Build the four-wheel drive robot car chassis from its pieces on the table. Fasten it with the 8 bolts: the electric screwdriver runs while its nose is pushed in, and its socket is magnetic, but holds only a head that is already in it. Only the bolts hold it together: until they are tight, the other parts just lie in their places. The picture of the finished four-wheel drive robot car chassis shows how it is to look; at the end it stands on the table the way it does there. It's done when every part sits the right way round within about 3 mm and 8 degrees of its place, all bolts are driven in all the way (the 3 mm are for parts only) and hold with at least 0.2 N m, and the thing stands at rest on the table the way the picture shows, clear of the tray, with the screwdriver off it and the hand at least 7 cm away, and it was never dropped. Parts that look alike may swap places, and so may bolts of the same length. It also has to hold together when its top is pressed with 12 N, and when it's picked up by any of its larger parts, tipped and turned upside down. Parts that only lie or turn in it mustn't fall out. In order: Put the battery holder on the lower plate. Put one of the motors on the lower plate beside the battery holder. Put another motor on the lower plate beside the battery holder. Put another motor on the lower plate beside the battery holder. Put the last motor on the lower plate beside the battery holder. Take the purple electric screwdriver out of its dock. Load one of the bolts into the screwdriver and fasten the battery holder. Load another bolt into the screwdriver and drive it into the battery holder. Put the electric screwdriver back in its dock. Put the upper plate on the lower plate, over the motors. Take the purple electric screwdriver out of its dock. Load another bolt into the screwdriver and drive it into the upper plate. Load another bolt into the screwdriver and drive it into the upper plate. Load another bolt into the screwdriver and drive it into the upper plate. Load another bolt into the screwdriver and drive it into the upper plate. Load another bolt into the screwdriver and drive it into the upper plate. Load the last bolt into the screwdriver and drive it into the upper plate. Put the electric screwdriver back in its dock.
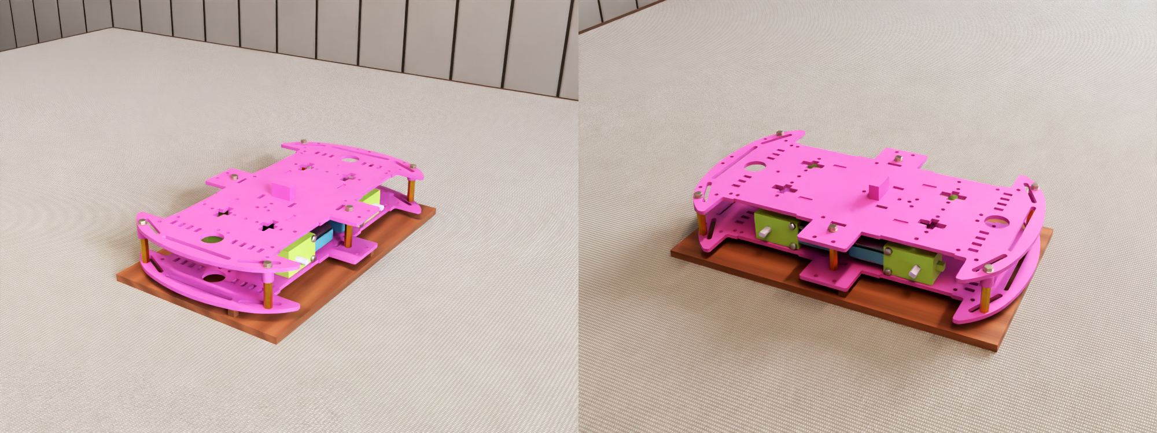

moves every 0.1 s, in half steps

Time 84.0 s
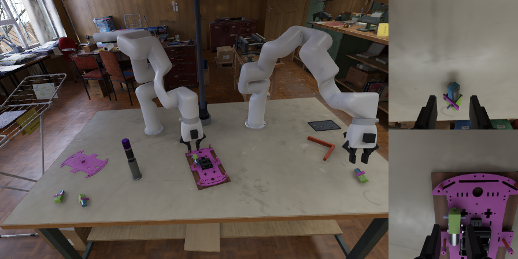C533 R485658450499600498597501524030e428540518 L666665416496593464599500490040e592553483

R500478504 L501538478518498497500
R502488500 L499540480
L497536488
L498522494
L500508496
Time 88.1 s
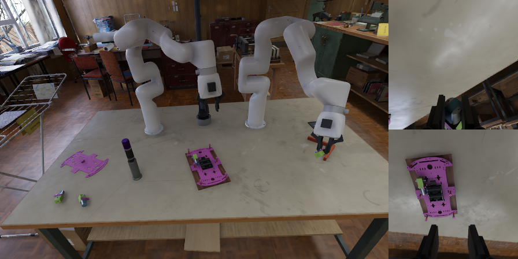C533 R511609460507598481599496516036e419539531 L623649421471583452562478425019e590539519

R514474505498502498500 L401472516480552495500
R508488503498500500500 L397470517478554497500
L397470519478554497500
L397470521478554497500e518508557
L401470522478552497500
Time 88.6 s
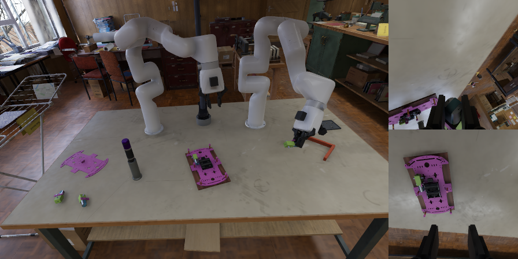C533 R513606460507598479599496515036e420539531 L596641425452575455520459411019e593540535

L405472522480552497500
L403474524478554495500
L406478528478552495500
L405478526480552497500
L401476522478554497500
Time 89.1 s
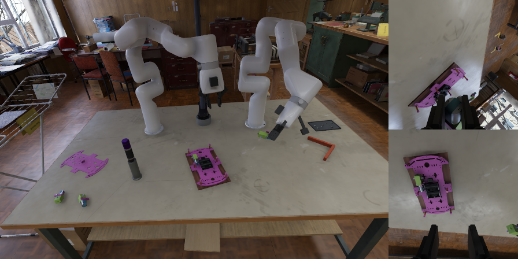C533 R513606460507598479599496515036e420539531 L571635432436570468476442422019e597542543

L403472518478552497500
L403468522478552495500
L403472524478552495500
L403476524478554495500
L405478522480552497500e506496470
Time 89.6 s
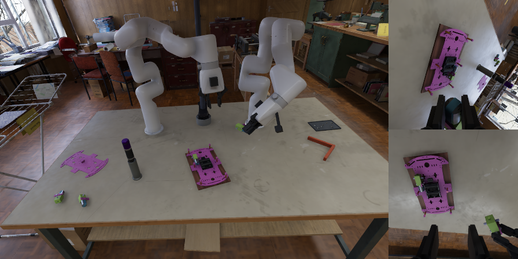C533 R513606460507598479599496515036e420539531 L546628438428568487443431455019e599542541

L399474523480554497500
L403474522480550495500
L407472522480546497500
L421476519482540497500
L445486514488530499500
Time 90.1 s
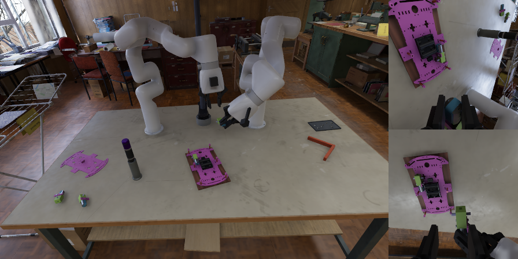C533 R513606460507598479599496515036e420539531 L522622443429570505430429494019e597540533

L466490508492518501500
L486496505498508500500
hold
hold
hold
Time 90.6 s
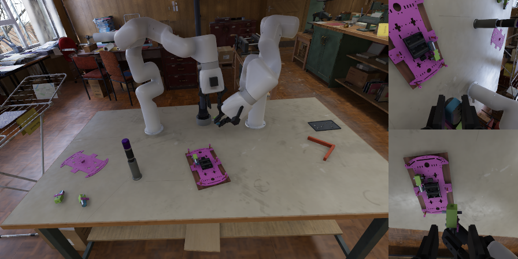C533 R513606460507598479599496515036e420539531 L516620445430571510429430506019e595540531

hold
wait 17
R500508498
R500522494502502498500
R497536492
R499540492
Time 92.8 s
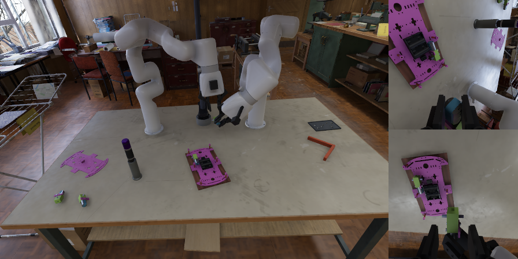C533 R513610459508598480599495514036e420539530 L517620445430571510429430505019e595540531

R502540494500502498500
R501542492
R501532492
R502520496500500498500
R500508500
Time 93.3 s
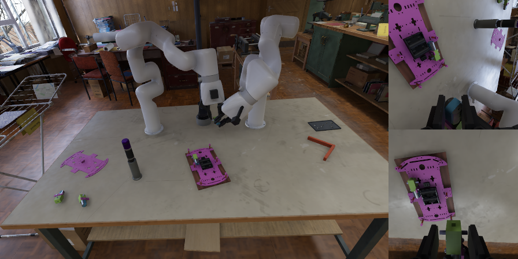C533 R513619458509598480599494513036e422539529 L517620445430571510429430505019e595540531

hold
hold
R500498500500500500464
hold
hold
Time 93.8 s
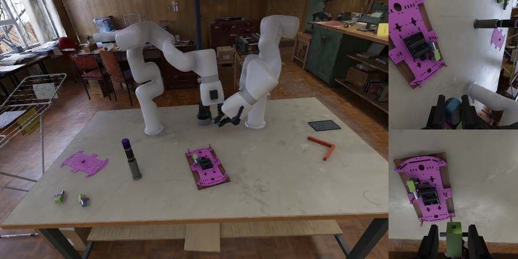C533 R513619458509598480599494513036e422539529 L517620445430571510429430505019e595540531

hold
hold
hold
hold
hold
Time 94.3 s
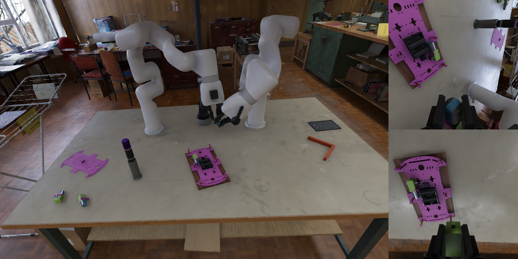C533 R513619458509598480599494513018e422539529 L516620445430571510429430505019e595540531

L500500500
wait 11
L500500500500500500517
hold
hold
hold
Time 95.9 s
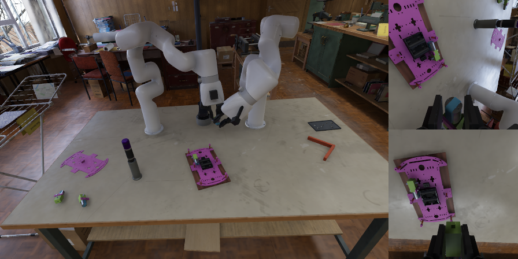C533 R513619458509598481599494513018e422539529 L516620445430571510429430505031e595540531

hold
hold
L504496500
L516484497
L530470492
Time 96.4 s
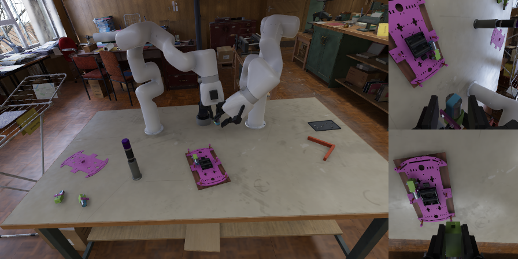C533 R513619458509598481599494513018e422539529 L519618444430571510429430505036e596540532

L540458491
R500500498500504498500 L550456493500500498500
R500506494502516498500 L565460490500500494500
R499512488504532496500 L581470489499500490500
R499520482506548494500 L586482490499500484500
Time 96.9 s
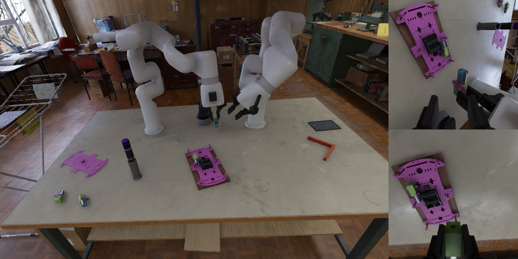C533 R513621457508598481600492501018e423539528 L533609442433573509427432506036e600541538

R498526474505564492500 L588492492499500482500
R498532470507576490500 L582496493499502482500
R498532468509582487500 L574498493499502484500
R500530466509580487500 L556498494499502486500
R500526470507570490500 L538500496499500492500
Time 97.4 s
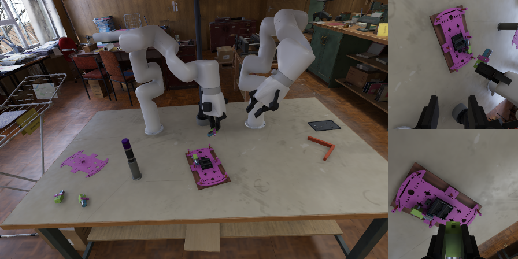C533 R513629448506599485573485433018e429540521 L554607440444583508418444507036e600542541

R498522476506556494500
R499516484504542494500 L506502500500500498500
R499512488502532496500 L498500500
R497512490504532496500
R499514486504542494500
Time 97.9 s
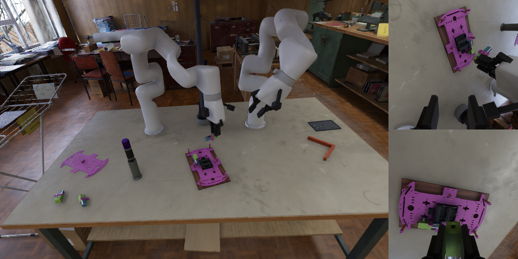C533 R513633444505599487542486410018e432541517 L555607440445583507417445507036e599542541

R501520480505554492500
R500526476507564492500
R500524472507566492500
R498524476505556492500
R499520482504546494500
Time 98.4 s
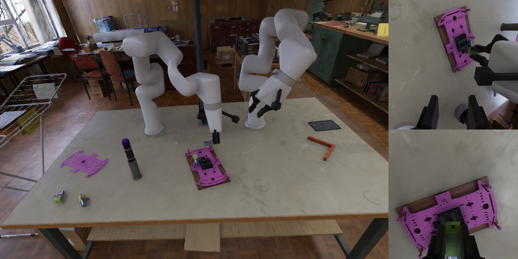C533 R513639438506599490493490401018e436543512 L555607440445583507417445507036e599542541

R499510486504534494500
R501510490504532496500e512504497
R499514486504540496500
R501520484506552494500
R498526474507568490500
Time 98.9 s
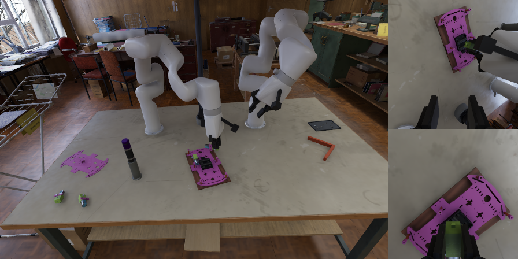C533 R512643434508599491456495410018e439544510 L555607440445583507417445507036e599542541

R500530470509578487500
R498534462509584489500
R498534464507582490500
R500536472507570490500
R503534478505556492500
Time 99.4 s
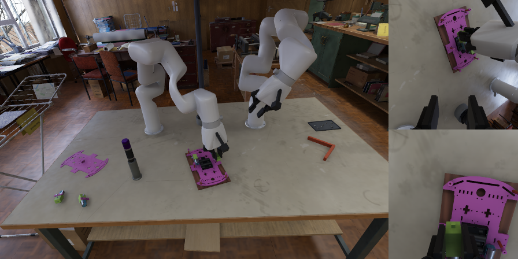C533 R512652426513599493408509462018e444548504 L555607440445583507417445507036e599542541

R499536490502530496500
R500532498500510498500
R500520504
R500504502500500500500
hold
